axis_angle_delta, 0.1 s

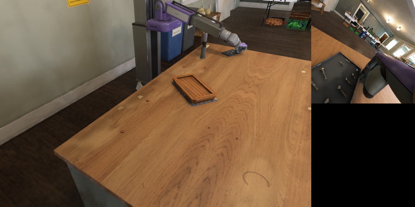R 821 19 9, 10 26 -96, 35 90 27, 0, tips 21 44 80, 18 49 119, 6 37 86, -9 31 78, -20 32 71. Base. Camera 1205 -1810 698, -47 67 -58, 82 57 -2

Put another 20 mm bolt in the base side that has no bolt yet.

position: -1.3 1.1 -0.2; rotation: 0.00 0.01 1.00 5.5; thumb: 0.0 0.1 0.0; index: 0.1 -0.3 -0.1; middle: 0.0 -0.1 0.0; ring: 0.0 0.0 0.0; little: 0.1 0.0 0.0
base: 0.0 0.0 0.0
